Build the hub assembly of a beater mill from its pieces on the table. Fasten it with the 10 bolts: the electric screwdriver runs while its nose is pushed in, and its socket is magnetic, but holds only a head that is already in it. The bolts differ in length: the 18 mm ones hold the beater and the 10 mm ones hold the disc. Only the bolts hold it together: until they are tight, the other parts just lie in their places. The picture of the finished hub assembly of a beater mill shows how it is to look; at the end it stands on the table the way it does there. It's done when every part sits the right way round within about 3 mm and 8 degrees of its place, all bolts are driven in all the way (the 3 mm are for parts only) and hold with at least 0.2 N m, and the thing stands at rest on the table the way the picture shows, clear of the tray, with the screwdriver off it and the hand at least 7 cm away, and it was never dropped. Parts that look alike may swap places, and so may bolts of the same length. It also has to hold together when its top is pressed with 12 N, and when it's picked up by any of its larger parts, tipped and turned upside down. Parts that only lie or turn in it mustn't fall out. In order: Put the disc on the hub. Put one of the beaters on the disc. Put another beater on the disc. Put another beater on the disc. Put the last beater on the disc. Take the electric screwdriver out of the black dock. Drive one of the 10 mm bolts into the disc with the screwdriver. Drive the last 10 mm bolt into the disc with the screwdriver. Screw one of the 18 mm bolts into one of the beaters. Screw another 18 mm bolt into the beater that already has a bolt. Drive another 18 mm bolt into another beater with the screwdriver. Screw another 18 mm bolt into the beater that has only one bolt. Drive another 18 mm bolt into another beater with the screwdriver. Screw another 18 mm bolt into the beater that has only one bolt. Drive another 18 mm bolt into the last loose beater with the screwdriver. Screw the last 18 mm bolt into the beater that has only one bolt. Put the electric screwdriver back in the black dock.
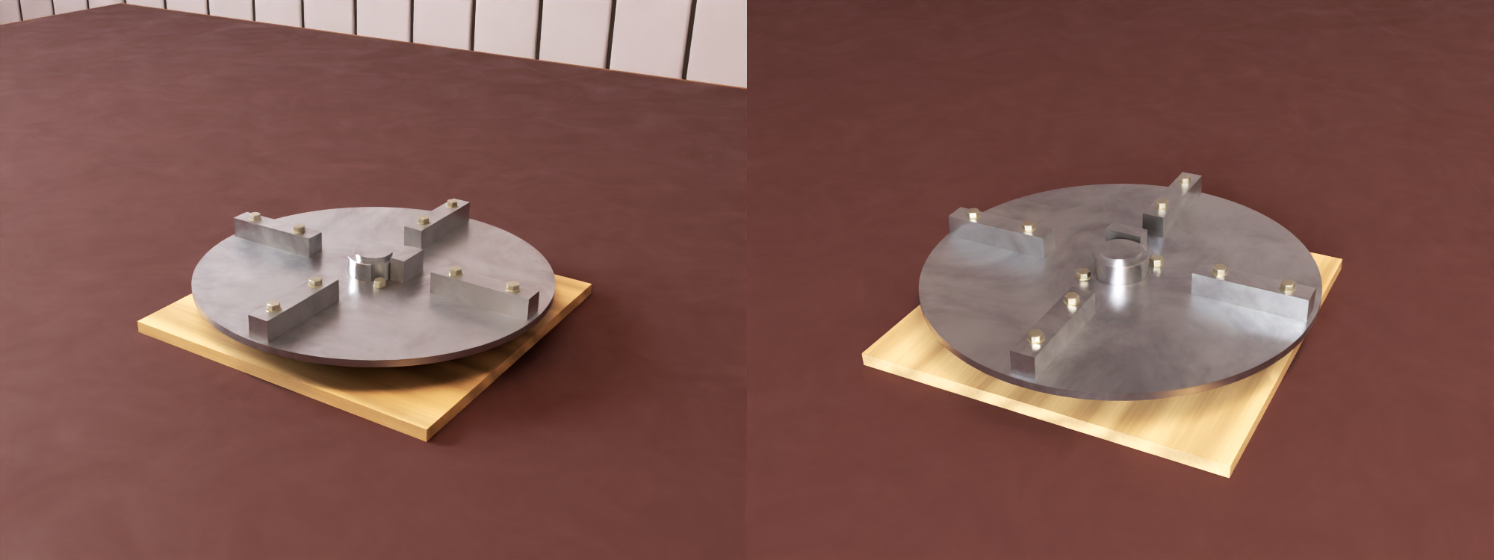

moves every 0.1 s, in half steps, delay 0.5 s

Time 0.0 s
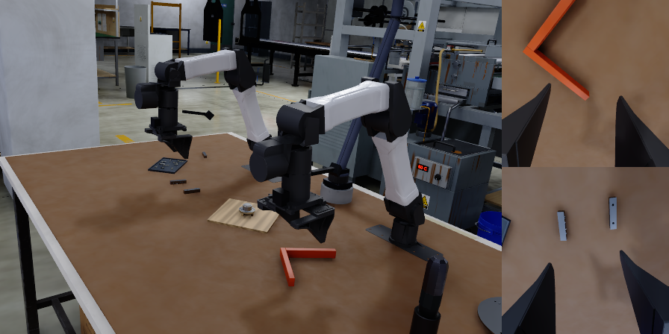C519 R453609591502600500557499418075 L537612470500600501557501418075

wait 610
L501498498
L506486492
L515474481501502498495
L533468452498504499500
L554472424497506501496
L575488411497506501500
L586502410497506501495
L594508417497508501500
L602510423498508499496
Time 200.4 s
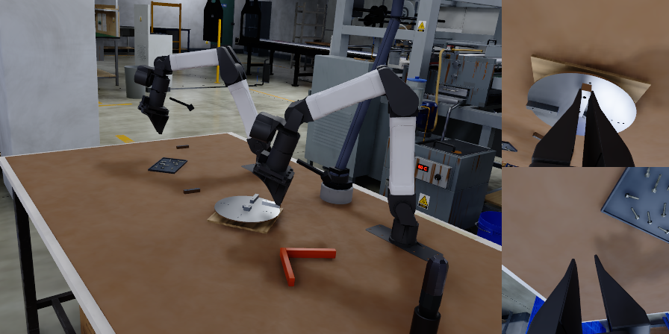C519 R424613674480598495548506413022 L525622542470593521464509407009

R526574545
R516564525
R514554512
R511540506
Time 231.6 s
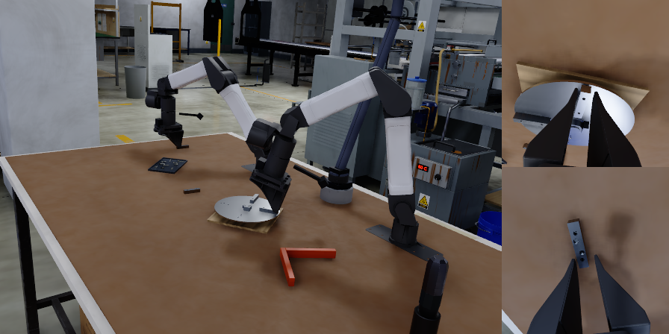C519 R437634701501600501556500417022 L524627541470594514466503406018

hold
hold
hold
hold
hold
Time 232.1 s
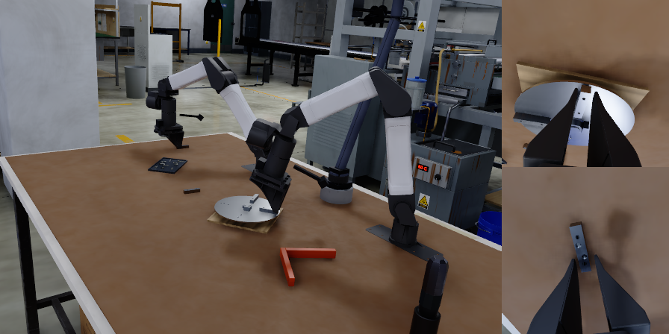C519 R437634701501600501556501417022 L524627541470594514466503406018

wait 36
R500494496 L500492500501500498500
R492460489500500504500 L495466502504498502500
R476434476501498512500 L486438509512488502504
R451420456504494522500 L475416521527474496500
R428422432504490534500 L465408531539460491500
R416436415502488542500 L457412543550450486500
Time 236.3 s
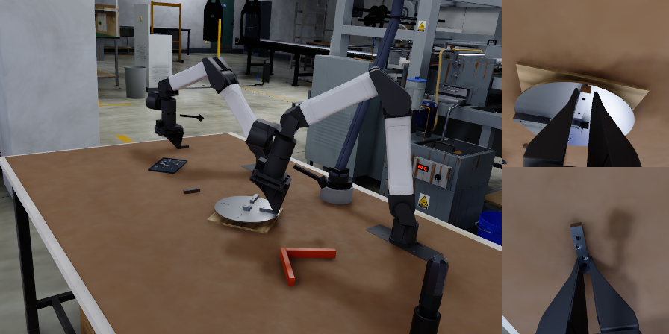C519 R437634701501600502556501417010 L524627541471595514466503406018

R418450404499486545500 L453424545556444480500
R428464396495486543500 L453434541559444475500
R435470388492484541500 L452430535558444472500
R441470382490482540500 L450422530559446470503
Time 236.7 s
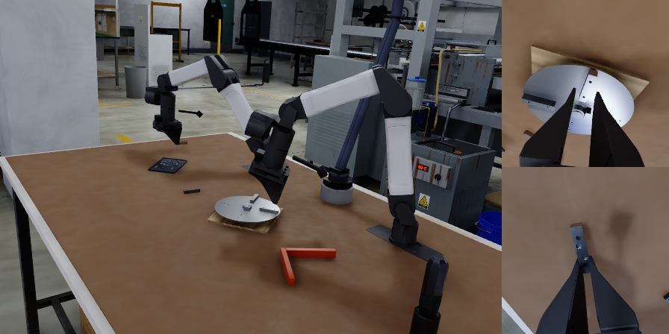C519 R431627694494600502558505419010 L522616544471593522478515404022

R445464378490482540500 L449414523559448470500
R451458376487482541500 L449408516560450468500
R458454375486480540500 L449402507562452465497
R466450377484478539500 L449398498563454463500
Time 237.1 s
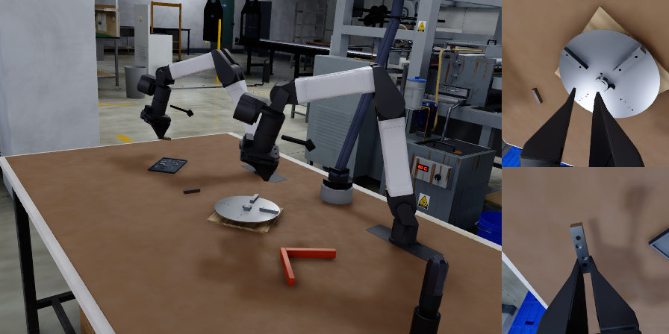C519 R418621678469595499562519424010 L514603551471586542512547413022

R473446377482478538500 L449396489565458460500
R483444375480476537500 L450396480563462459500
R492444371479476534500 L453408482557468460500
R503448372479474534500 L457428495549476467500
